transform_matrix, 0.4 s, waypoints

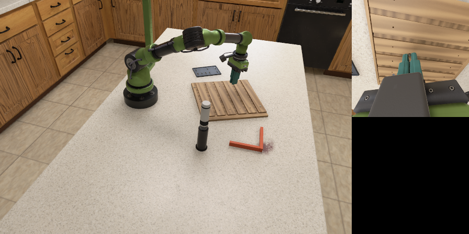R 428 185 76, -4 -5 -100, 70 -71 0, 6. Camera 465 -930 772, -22 72 -66, 95 30 1
matrix: 0.712 0.701 -0.044 0.428 0.699 -0.714 -0.045 0.185 -0.063 0.001 -0.998 0.076; gripper: 0.006

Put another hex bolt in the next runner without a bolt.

matrix: 0.898 0.399 0.183 0.481 0.393 -0.917 0.073 0.121 0.197 0.006 -0.980 0.069; gripper: 0.000
